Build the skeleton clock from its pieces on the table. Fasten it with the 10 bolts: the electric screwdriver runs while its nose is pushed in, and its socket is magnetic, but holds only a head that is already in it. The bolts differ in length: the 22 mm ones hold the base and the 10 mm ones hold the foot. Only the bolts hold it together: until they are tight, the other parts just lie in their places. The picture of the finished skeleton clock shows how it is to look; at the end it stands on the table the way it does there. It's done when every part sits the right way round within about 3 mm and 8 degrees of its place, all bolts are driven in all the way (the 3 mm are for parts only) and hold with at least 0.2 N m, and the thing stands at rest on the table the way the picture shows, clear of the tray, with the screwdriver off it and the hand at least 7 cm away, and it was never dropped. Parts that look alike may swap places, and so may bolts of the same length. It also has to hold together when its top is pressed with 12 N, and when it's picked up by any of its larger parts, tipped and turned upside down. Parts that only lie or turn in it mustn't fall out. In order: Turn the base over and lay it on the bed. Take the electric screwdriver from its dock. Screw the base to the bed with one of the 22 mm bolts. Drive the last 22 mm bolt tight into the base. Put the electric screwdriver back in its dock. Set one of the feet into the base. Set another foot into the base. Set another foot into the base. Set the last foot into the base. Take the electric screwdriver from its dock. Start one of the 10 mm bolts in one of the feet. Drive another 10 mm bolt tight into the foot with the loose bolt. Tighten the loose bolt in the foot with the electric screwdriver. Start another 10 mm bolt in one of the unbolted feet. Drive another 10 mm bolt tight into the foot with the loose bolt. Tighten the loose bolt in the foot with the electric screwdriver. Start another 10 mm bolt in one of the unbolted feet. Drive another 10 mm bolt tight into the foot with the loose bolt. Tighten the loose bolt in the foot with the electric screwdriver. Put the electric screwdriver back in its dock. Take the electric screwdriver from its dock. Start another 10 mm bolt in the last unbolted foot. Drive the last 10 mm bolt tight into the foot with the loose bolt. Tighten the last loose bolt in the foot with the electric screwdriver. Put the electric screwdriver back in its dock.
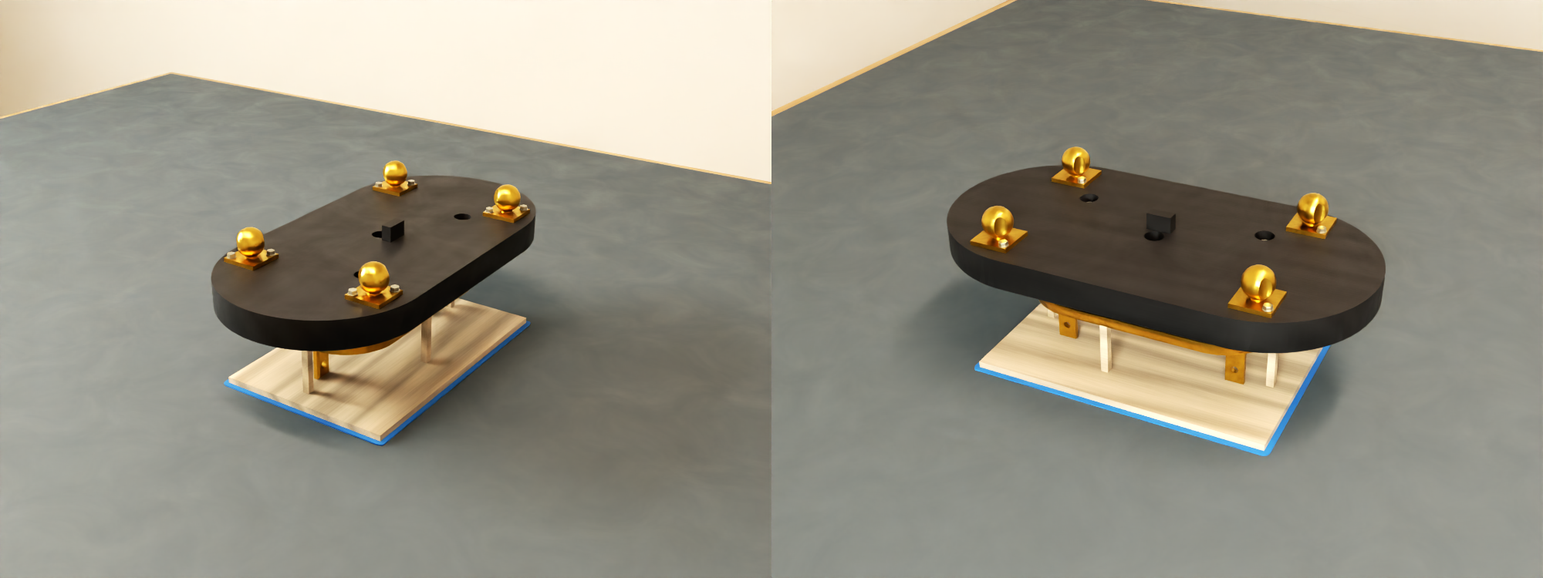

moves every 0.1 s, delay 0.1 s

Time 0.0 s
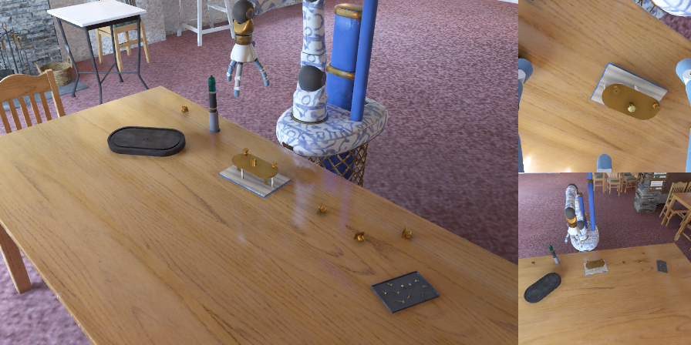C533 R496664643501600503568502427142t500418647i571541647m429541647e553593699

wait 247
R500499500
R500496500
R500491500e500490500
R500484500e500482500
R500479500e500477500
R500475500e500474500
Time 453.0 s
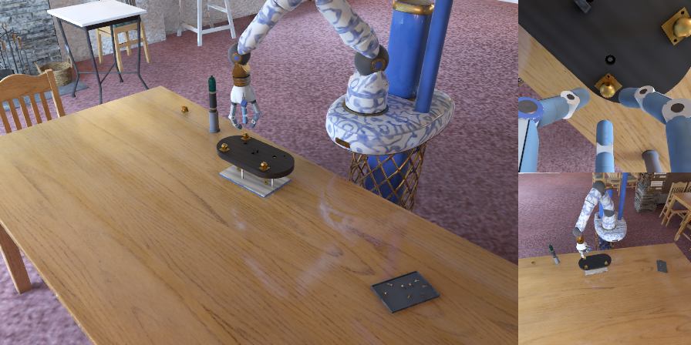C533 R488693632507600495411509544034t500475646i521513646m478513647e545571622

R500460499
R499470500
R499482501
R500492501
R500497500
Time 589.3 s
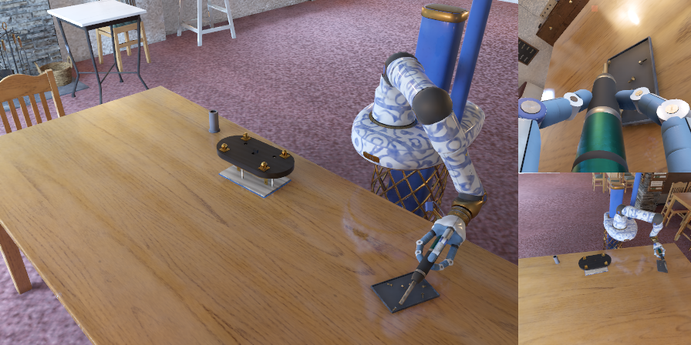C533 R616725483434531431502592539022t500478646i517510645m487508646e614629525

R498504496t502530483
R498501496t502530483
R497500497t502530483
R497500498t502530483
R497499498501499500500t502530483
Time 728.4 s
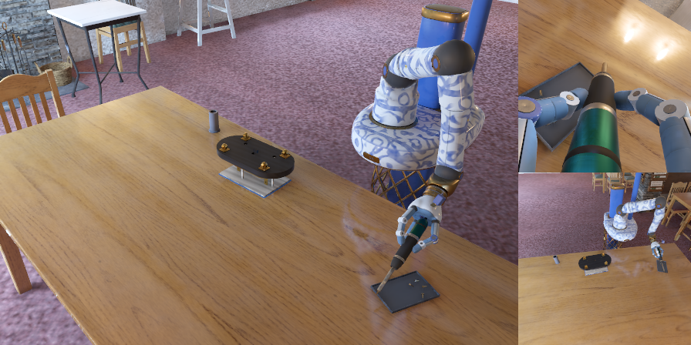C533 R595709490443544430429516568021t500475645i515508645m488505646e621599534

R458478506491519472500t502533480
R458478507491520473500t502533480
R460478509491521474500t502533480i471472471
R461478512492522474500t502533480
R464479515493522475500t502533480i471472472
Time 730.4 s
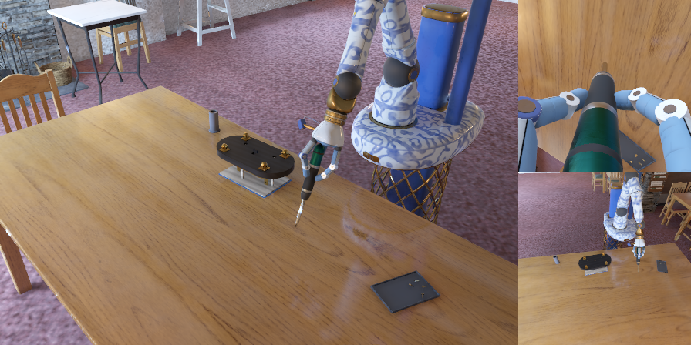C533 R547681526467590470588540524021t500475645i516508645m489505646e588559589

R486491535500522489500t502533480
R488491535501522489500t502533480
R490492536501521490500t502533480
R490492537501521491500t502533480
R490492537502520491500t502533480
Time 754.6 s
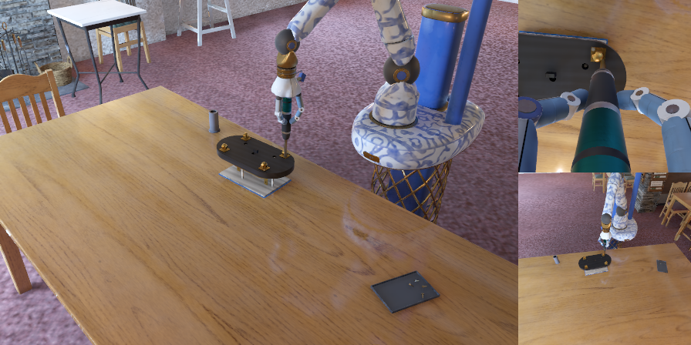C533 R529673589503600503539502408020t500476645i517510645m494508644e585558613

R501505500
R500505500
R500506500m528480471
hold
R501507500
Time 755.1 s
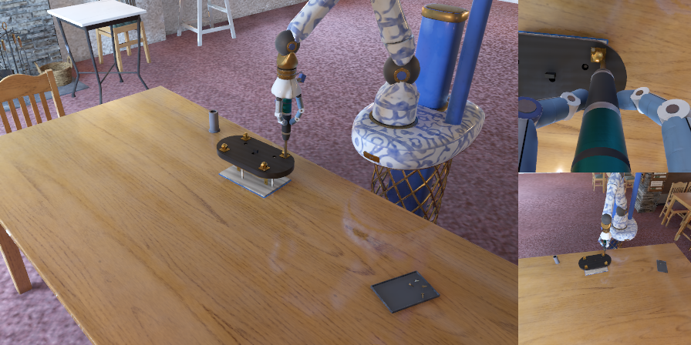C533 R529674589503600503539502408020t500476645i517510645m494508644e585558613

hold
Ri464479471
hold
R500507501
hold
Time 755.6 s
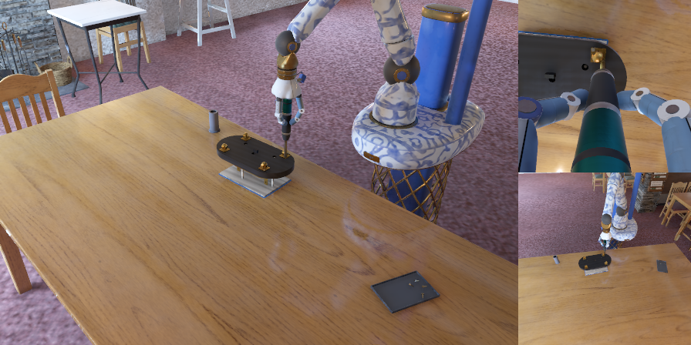C533 R529674589503600503539502408019t500476645i517510645m494508644e585558613

R500508500
hold
R500508501
hold
R501509500
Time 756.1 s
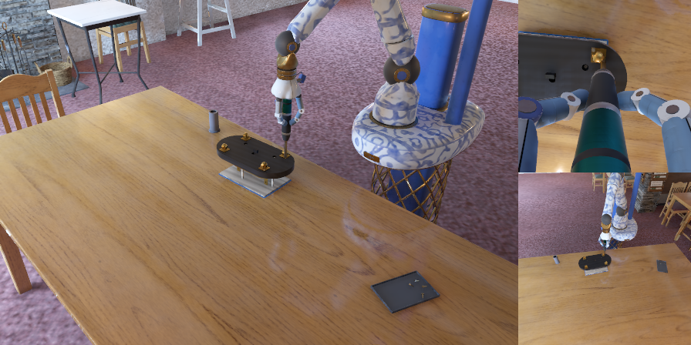C533 R529674589503600503539502408019t500477645i516511645m494508644e585558613

hold
R500509500
R500510501
hold
hold
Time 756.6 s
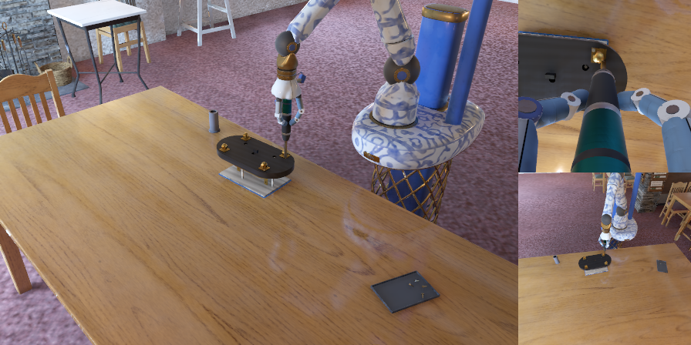C533 R529674589503600503539502408019t500477645i517511645m494508644e584558613

Rm524478473
hold
hold
Rm527479472
hold
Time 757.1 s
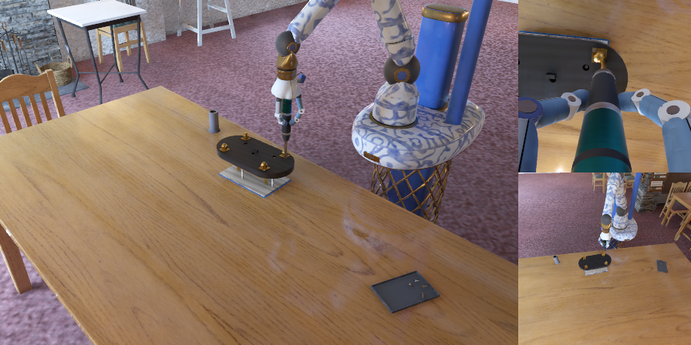C533 R529674590502600503539502408019t500477645i516512645m495508643e585558613

hold
hold
hold
hold
hold
hold
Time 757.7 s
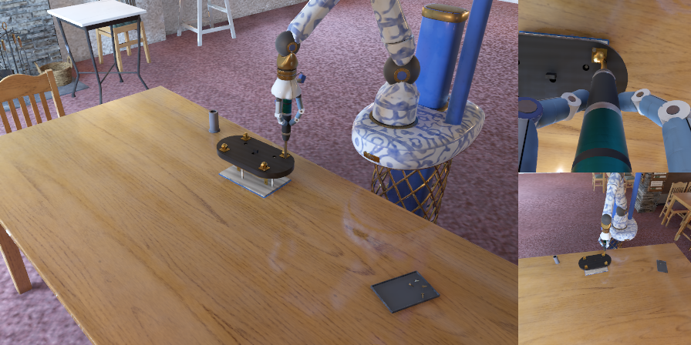C533 R529674590502600503539502408019t500477645i516512645m495508643e585558613

hold
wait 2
Rt500527485i467478473m526481474
R501507500t500514494i482488490m514489489
R502502500t500499500i499500500m501500500
R502500499i501500500m499500500
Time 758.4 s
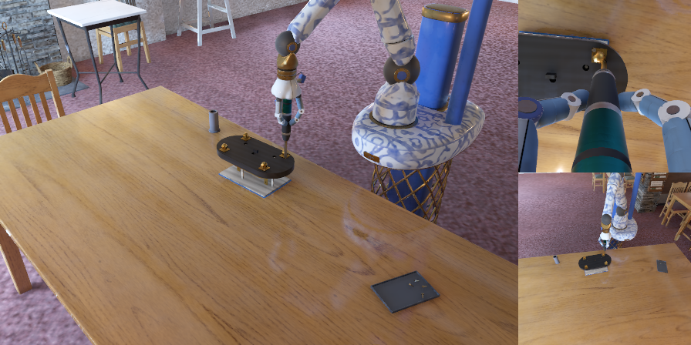C533 R529674590502600503539502408020t500477645i516512645m495509644e585558613

Rt500499500i501501500m499501500
R500502500t500499499i501501499m499501499
Rt500498500i502501500m498501500
Rt500493501i507503501m488505501
R501502500t500491502i507502501m484506502
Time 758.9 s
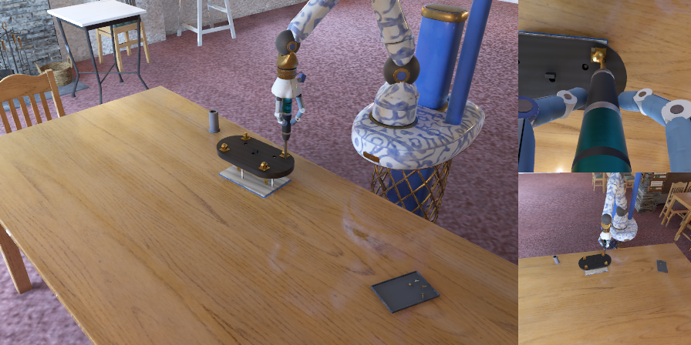C533 R529674589503600503539502408026t500473645i518513645m492510644e585558613

R502502501501500498500t500493501m485504502
R502502503504500496500t500499500
R502502503504500496500t500503500
R501503501502500498500t500504500i501500500m498500500
Rt500504500
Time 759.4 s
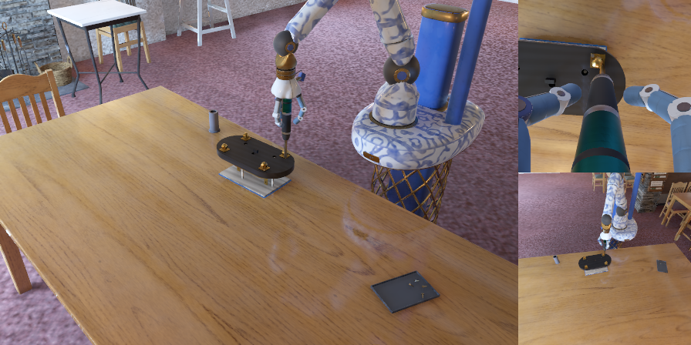C533 R530674590507600507539504408045t500467646i525515646m476515646e584559612

Rt500499500
Rt500504500i496497500m503498500
hold
hold
Rt500504500i496498500m504498500
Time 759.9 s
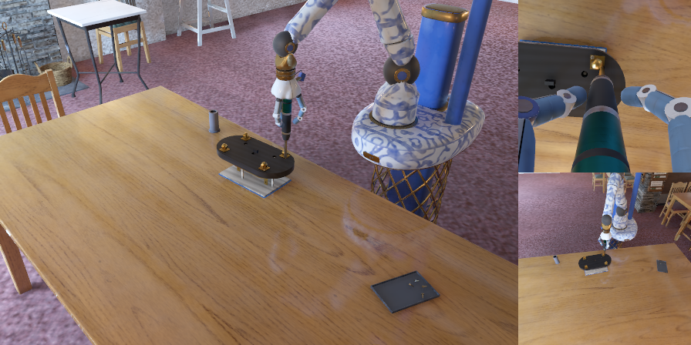C533 R530674590507599507539504408038t500472646i523513646m477513646e583559612

Rt500504500i496498500
Ri496498500m503498500
Rt500499500i496498500m504498500
Rt500498500i496498500
Ri496498500m504498500
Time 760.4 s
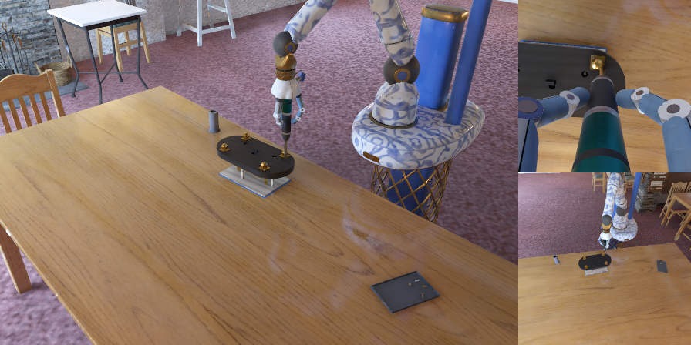C533 R530674590507599508539504408030t500474647i518511647m482511646e583559612

Ri501500500m504498500
Rm504498500
Rm504498500
Rt500508497i489494495m508495495
Rt500520492i474485485m522487485
R501501500t500530484i464479471m533480471
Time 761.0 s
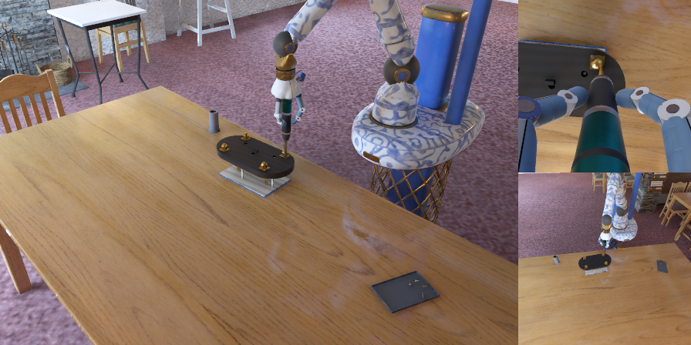C533 R530674590507599507539504408027t500474646i518510646m486509647e583559612

Rt500530483i464479469m534479469
Ri465479470
hold
hold
hold
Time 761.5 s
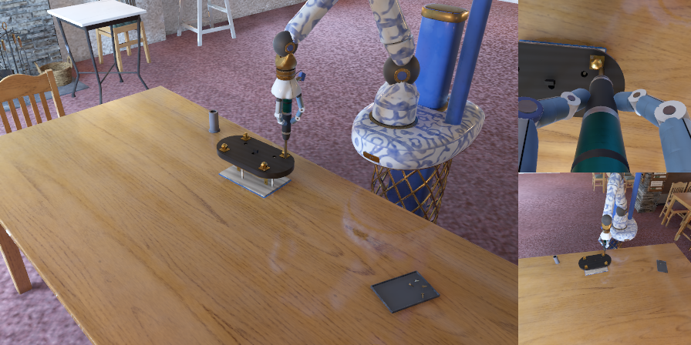C533 R530674590507599507540504408022t500476645i515510646m487508645e584559612

hold
Ri465478470m533480470
R500500501
R500498501
R500496501
R500493500
R500488500
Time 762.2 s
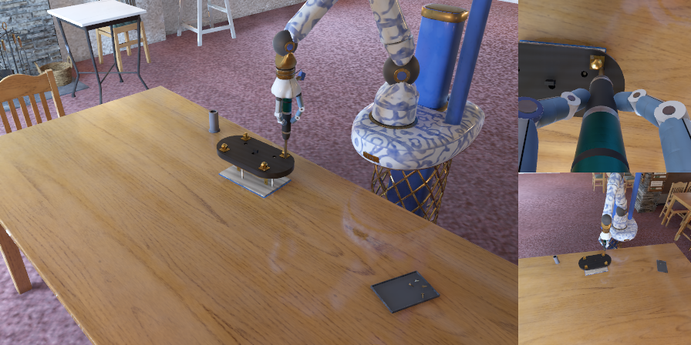C533 R530673590507599507539504408022t500476645i515510646m487508645e584558612

R500484500i466478470
R499485500m534480470
R499488500
R500492500
hold
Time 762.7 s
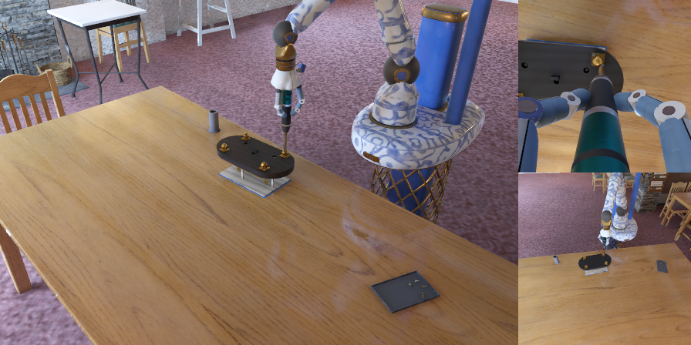C533 R530666590507599507539504408022t500476645i514510646m487508645e588557612

R500498500
hold
hold
hold
Ri466477469
hold
hold
Ri466477470
hold
Rm533480471
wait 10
Ri467476469
Rt499530483
Rt499530483
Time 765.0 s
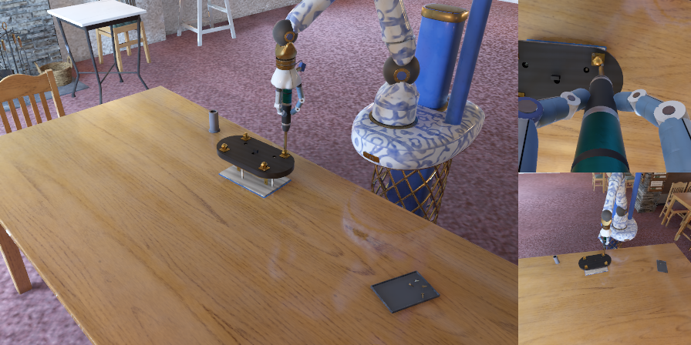C533 R530666590507599507539504408022t500476645i515509646m487508645e588557611

Rt499530483
Rt499530483
Rt499530483
Rt499530483
Rt499530483
Rt499530483
Rt499530483
Rt499530483
Rt499530483
Rt499530483
Rt499530483m533480472
Rt499530483
Rt499530483
Rt499530483
Rt499530483
Rt499530483
Rt499530483
Rt499530483
Rt499530483
Rt499530483
Rt499530483
Rt499530483
Rt499530483
Rt499530483
Rt499530483
Rt499530483
Rt499530483
Rt499530483
Rt499530483
Rt499530482
Rt499530482
Rt499530482
Rt499530482
Rt499530482
R502497498500498500500t499530482
R506497493500495500500t499530482
R511497486500491500500t499530482
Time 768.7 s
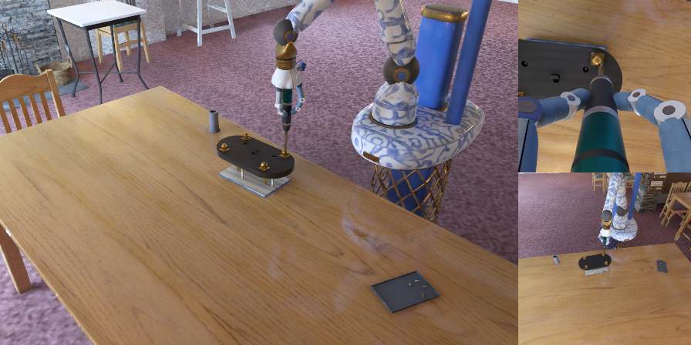C533 R531665590507599507541504409022t500476645i515509646m487508645e589557611

R516500477499485500500t499530482
R522504469498480500500t499530482
R526507465498477499500t499530482
R527507463498475500500t499530482
R527507463499475500500t499530482
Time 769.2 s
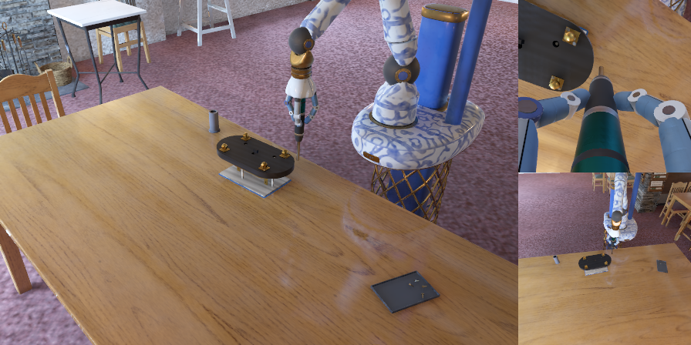C533 R543668576505600507570502429022t500476645i515509646m487508645e593555608

R527507463499476500500t499530482
R525508463498476500500t499530482e495502495
R525508463498475500500t499530482
R526507463498475500500t499530482
R527507463499476500500t499530482
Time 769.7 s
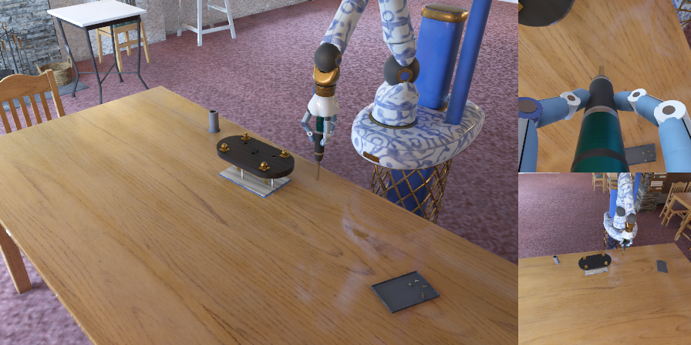C533 R558672557500600507595502469022t500476645i515509646m487508645e592556604

R527507463499476500500t499530482
R526508461498476500500t499530482
R526508460499476500500t499530482
R525507461499476500500t499530482
R525508461499475500500t499530482
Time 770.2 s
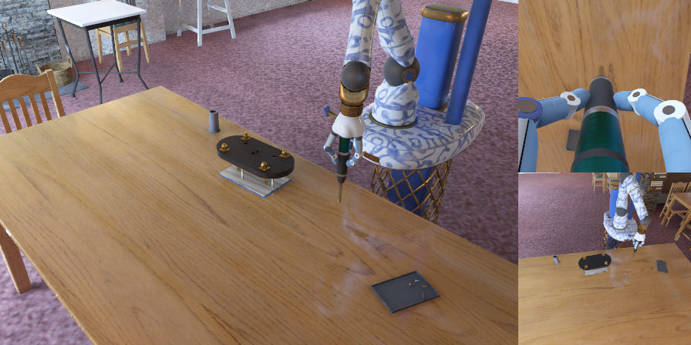C533 R573677538497600505599502516022t500476645i515509646m488509645e585559595

R525508462499475500500t499530482i467476470
R525508461499476501500t499530482m532479473
R526508461499476501500t499530482
R527508462499475501500t499530483m531479473
R527507462499476501500t499530483i467477470
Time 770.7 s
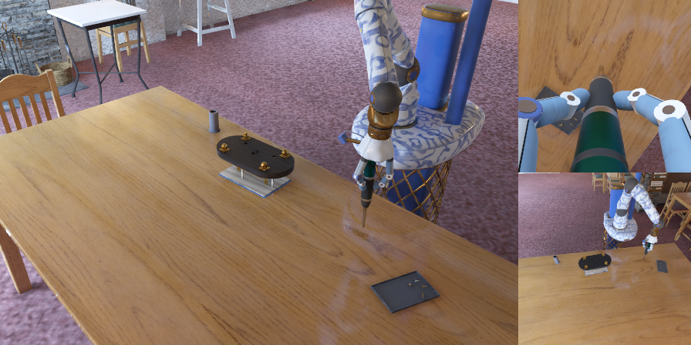C533 R585683518494600503580503560022t500476645i515508646m488508645e577568579

R526507461499476501500t499530483
R525508459499475501500t499530482
R525508459499475501500t499530482
R526507461500476501500t499530482
R526507463500476501500t499531482
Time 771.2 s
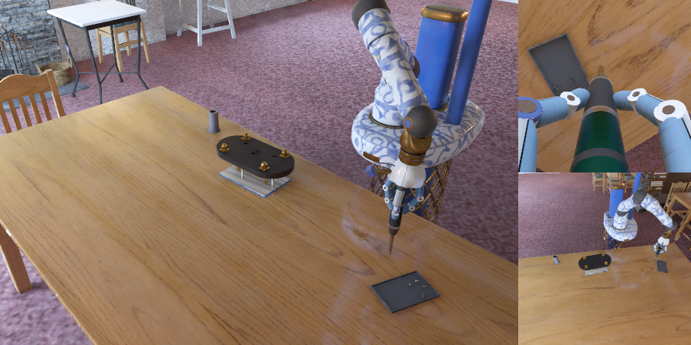C533 R597688497492600500543503590022t500476645i515508646m488508645e576581560

R525508462499475501500t499531482
R523508464499477501500t499530482
R519509469500482501500t499530482
R513509477499487501500t499530482
R507506487499492501500t499531482
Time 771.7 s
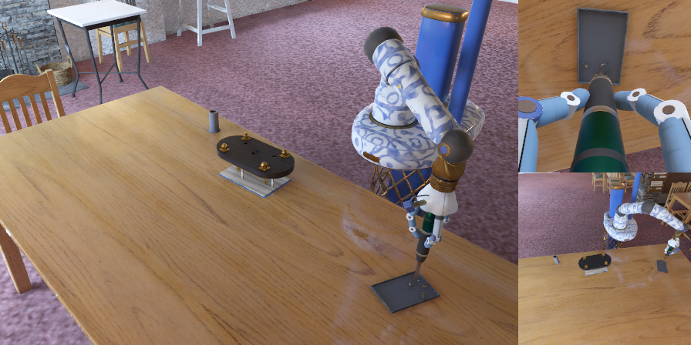C533 R608693478491600498504502600022t500476645i515508646m488508645e583596543

R503502494499496500500t499531482
R501500498t499531482
R500499500499500500500t499530483
Rt499530483m530478473
Rt499531482
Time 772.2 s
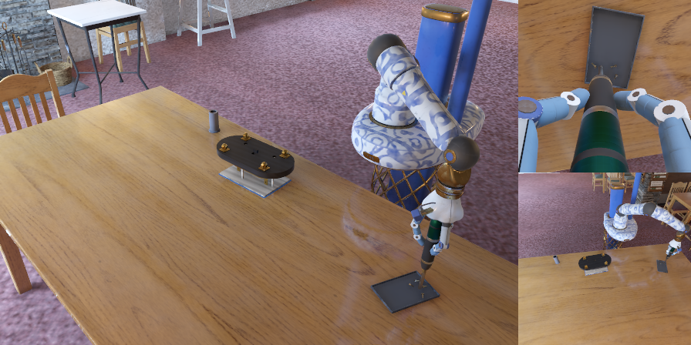C533 R609695475491599497498503600022t500476645i515508646m488508645e585600540

Rt499531482
Rt499530483
Rt499530483i468478471
Rt499530483
Rt499531482
Rt499531482
Rt499531482
Rt499530482
Rt499530482
Rt499531482
Rt499531482
Rt499531482
Rt499530482
Rt499530482
Rt499531482
Rt499531482m530478473
Rt499531482
Rt499530482
Rt499530482
Rt499531482
Rt499531482
Rt499531482
Rt499530483
R501500500t499530482
R503501498t499531482i468478472
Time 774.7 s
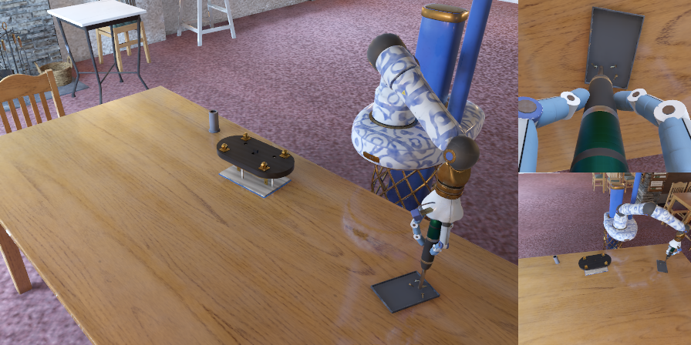C533 R609695475491599496498503600022t500475645i515509646m488508645e585600540

R504501496t499531482m530477473
R505502496t499531482
R504502497t499530482
R502502498t499531482
R500502499t499531482i469478472
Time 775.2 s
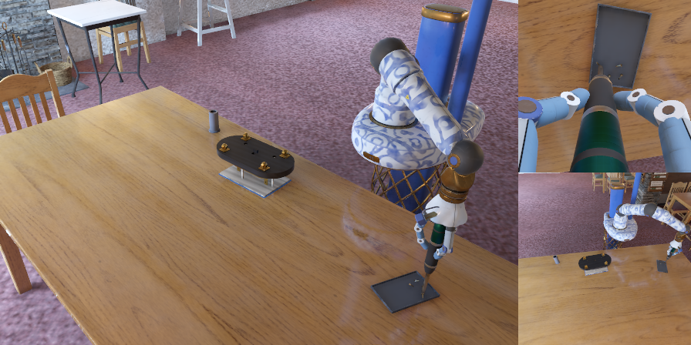C533 R611696474491599497498503600022t500475645i515509646m488508645e586602538

R500502500t499531482
Rt499531482
R500500500t499531482
Rt499531482
Rt499531482
Rt499531482
Rt499531482
Rt499531482
Rt499531482
Rt499531482
R499500499500501500500t499531482
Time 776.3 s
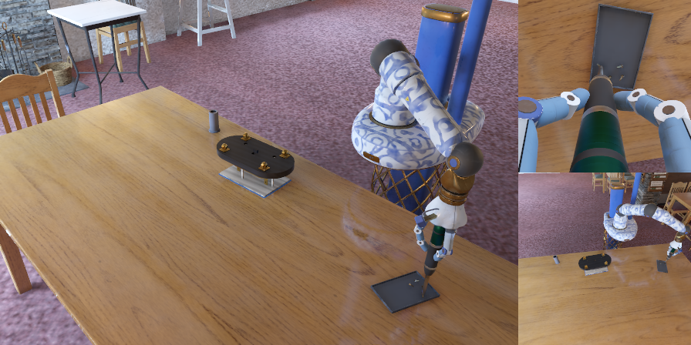C533 R611697473491599496498503600022t500475645i515509646m488508645e587602538

R497500498500503500500t499531482
R494500496500506500500t499531482
R491500494500508500500t499531482
R491499494500510500500t499531482
R491499495500510500500t499531482
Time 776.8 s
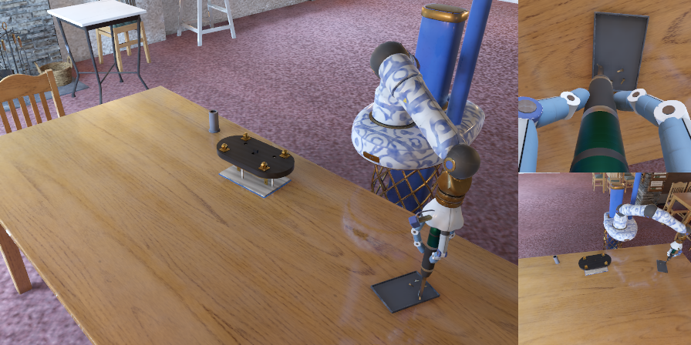C533 R608697471491600498508503600022t500475645i515509646m488508645e587604537

R490499495500510500500t499531482
R490500495500510500500t499531482
R491500495500510501500t499531482
R491500495500510501500t499531482
R491500495500510500500t499531482
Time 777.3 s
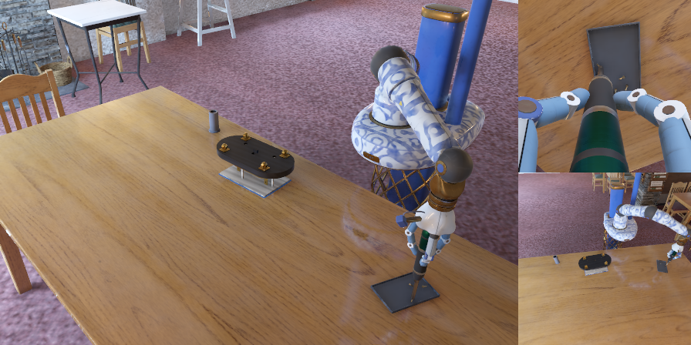C533 R604697469490600500528503596022t500475645i515509646m488508645e587606536

R490500495499510500500t499531482i470478473
R490500495499510501500t499531482m529477473
R491500494500510501500t499531482
R491500494500510500500t499531482
R490500494500509500500t499531482
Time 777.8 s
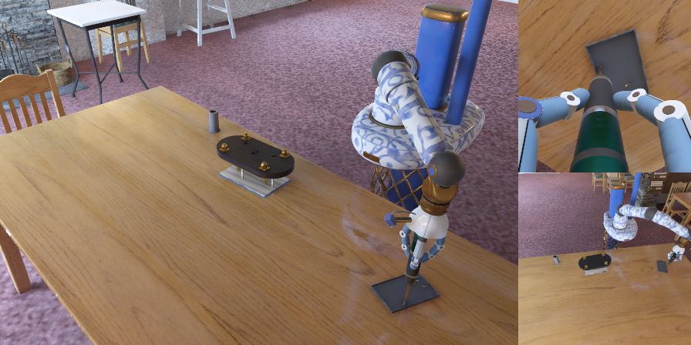C533 R600697465491600502546503589022t500475645i515509646m488508645e587609535

R491500494500509500500t499531482
R493500494500509500500t499531482
R494500496500507501500t499531482
R496500498499504501500t499531482
Rt499531482
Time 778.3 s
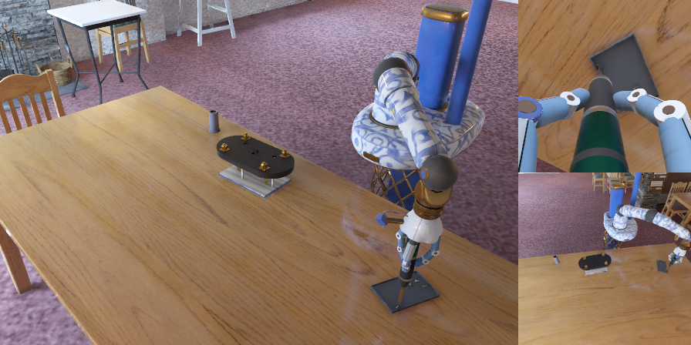C533 R597697462491600503559502581022t500476645i515509646m488508645e588612533

R499500500t499531482
Rt499531482
Rt499531482
Rt499531482
Rt499531482
Rt499531482
Rt499531482
Rt499531482
Rt499531482
Rt499531482
Rt499531482m529476474
Rt499531482
Rt499531482
Rt499531482
Rt499531482
Rt499531482
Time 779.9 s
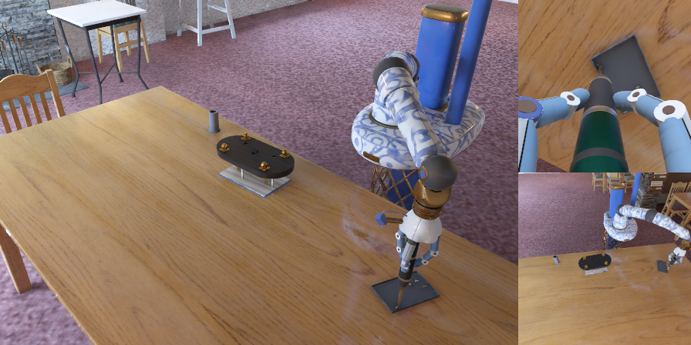C533 R597697462491600503560503580022t500475645i515509646m488508645e588612533

Rt499531482i471478474
Rt499531482
Rt499531482
Rt499531482
Rt498531482
Rt498531482
Rt498531482
Rt498531482
Rt498531482
Rt498531482
Rt498531482
Rt498531482
R500500498500499500500t498531482
R500500497500498501500t498531482
R500500496500497501500t498531482
R498500495t498531482
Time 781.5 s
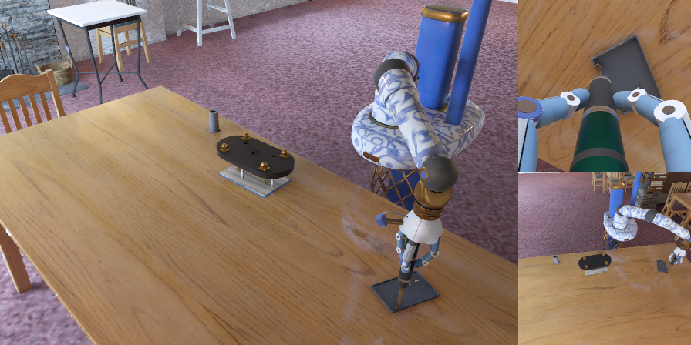C533 R596697461490599503558503581022t500475645i515509646m488508645e589613533

R497499496500498500500t498531481
R496500497t498531481
R496500497499500500500t498531482
R496500497t498531482
Rt498531482
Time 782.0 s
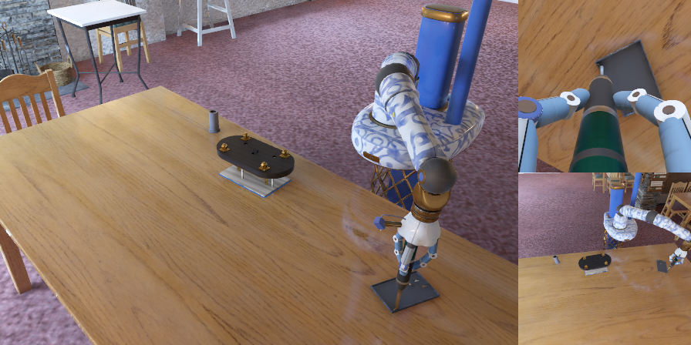C533 R594697460491600503556503583022t500476645i515509646m488508645e590616532

R499500499t498531482
Rt498531481
Rt498531482
Rt498531482
Rt498531482
Rt498531482
Rt498531482
Rt498531482
Rt498531482
Rt498531482i472478475
Rt498531482
Rt498531482
Rt498531482
Rt498531482
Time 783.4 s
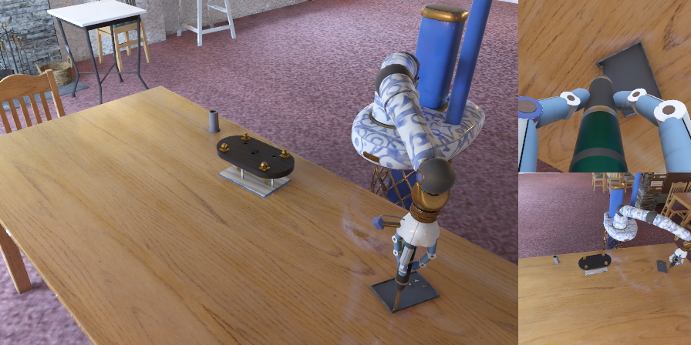C533 R594697460491600503556503583022t500476645i515509646m488508645e590616532

Rt498531482
Rt498531482
Rt498531482
Rt498531482
Rt498531482
Rt498531482m528475474
Rt498531482
Rt498531482
Rt498531482
Rt498531482
Rt498531482
Rt498531482
Rt498531482
Rt498531482
Rt498531482
Rt498531482
Rt498531482
Rt498531482
Rt498531481
Rt498531481
Rt498531481
R500497500499500501500t498531482
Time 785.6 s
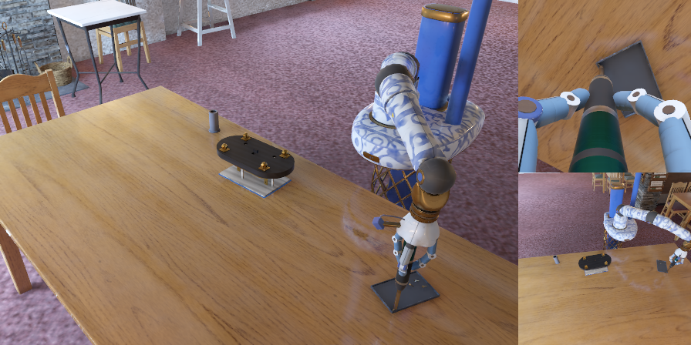C533 R594697460491600503556503583022t500476645i515509646m488508645e590616532

R502495501498499502500t498531482
R505492505495496504500t498531481
R509491511493494506500t498531481e491469514
R514495516490491509500t498531481
R517500519489489512500t498531481
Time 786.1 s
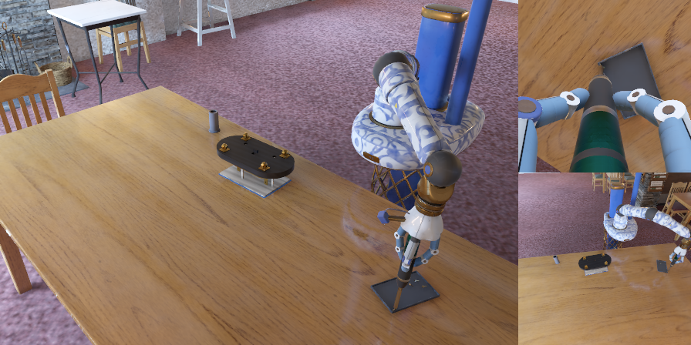C533 R596696462485599496551511585022t500475645i515508646m487507645e588608535

R519504522489488514500t498531481
R519507522489487515500t498531481
R519509521490488515500t498531482i473478476
R518511521490489516500t498531482
R516512520491489517500t498531482e534494497
